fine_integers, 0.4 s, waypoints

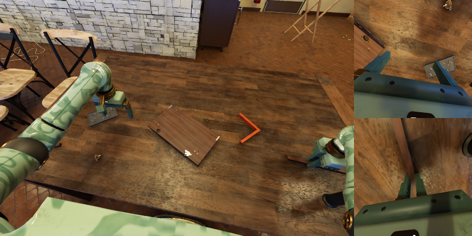R 453 -520 775, 0 1 -100, -99 13 0, 14. L 485 336 894, 0 0 -100, -4 100 0, 110. Base. Camera 129 12 1396, 60 10 -79, 16 -99 0
45269,-51993,77515,-20711,23552,79,1377,48547,33572,89362,-603,31397,28,11000,0,0,0

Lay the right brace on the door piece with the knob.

45324,-52009,77742,-20710,23553,79,0,48416,33098,89465,-604,31397,28,7000,-2,19,-1
